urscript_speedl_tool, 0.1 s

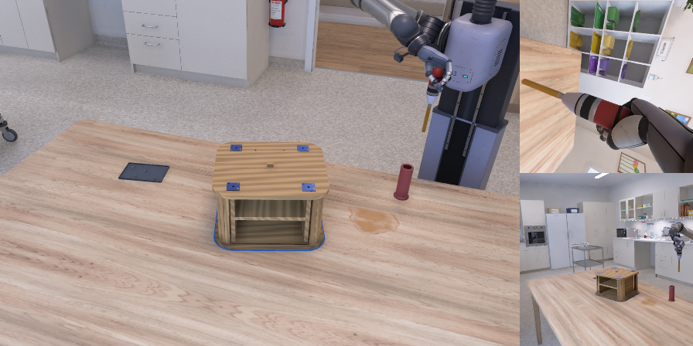R 493 531 1216, -9 66 -75, 99 0 -13, 0, tips 16 43 100, 17 47 106, 4 36 99, -11 40 102. Base. Camera 912, 0 56 83, 100 -1 0

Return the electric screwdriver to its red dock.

speedl(in_tool([0.039, -0.024, 0.062, 0.00, 0.00, 0.00]), a=5)
rq_move(255)
set_thumb([0.000, 0.000, 0.000])
set_index([0.000, 0.000, 0.000])
set_middle([0.000, 0.000, 0.000])
set_ring([0.000, 0.000, 0.000])
set_base([0.000, 0.000, 0.00])
